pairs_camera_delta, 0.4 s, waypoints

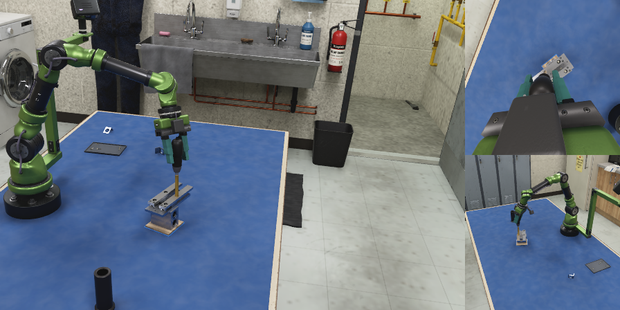R -163 8 1385, 15 98 14, -83 20 -52, 40. Camera 832, 6 -90 -42

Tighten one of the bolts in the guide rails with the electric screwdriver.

position x=+0 y=+5 z=+2 rotation rx=+0.3 ry=-0.2 rz=+0.0 grip=-10
